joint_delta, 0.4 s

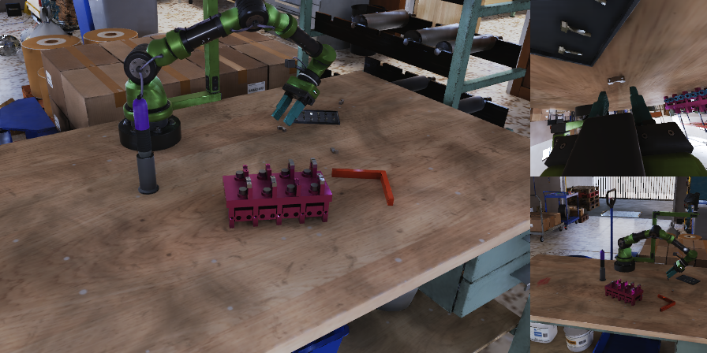R joints -55 60 35 76 -81 125 -43, 142 352 40, 9 -70 -71, 99 13 -1, 40. Camera 1270 -463 631, -72 49 -49, 55 84 2

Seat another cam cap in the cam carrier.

R498512499500500486517500
